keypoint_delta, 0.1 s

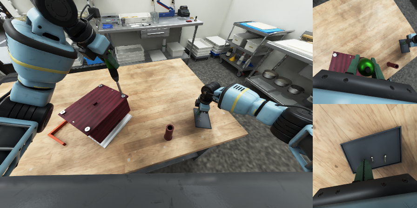R 283 574 405, 0 100 -1, -18 -1 -98, 2. L -179 218 397, 22 89 39, 87 0 -49, 32. Base. Camera 1349, 0 76 64, 100 0 0

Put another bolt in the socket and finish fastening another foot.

R500497500498500496500500504 L501502501470500515526500483 B500500500
